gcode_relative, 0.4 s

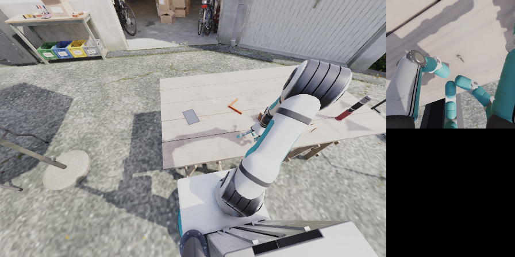R 392 -336 805, -1 0 -100, -99 -13 1, 14, tips 0 -16 133, 112 -36 129, 9 12 133, -9 12 133, -113 -37 129. Base. Head -11 55. Camera 13 171 1573, 57 -11 -82, -18 -98 0

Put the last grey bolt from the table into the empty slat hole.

G91 G1 X1.2 Y-18.8 Z-31.6 A0.0 B0.1 C1.3 S18.6
M100 (middle) 1.0 1.0 0.0
